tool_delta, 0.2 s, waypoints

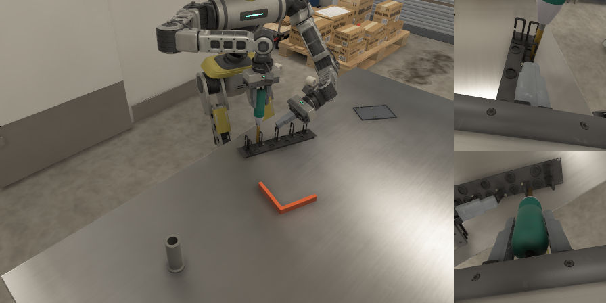R 110 647 1086, 0 100 0, -91 0 -41, 36. L 188 752 1111, -83 42 -37, -40 0 92, 0. Base. Camera 1590, 0 62 78, 100 0 0

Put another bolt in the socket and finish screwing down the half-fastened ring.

R501500501500500500490 L491501506500498499500
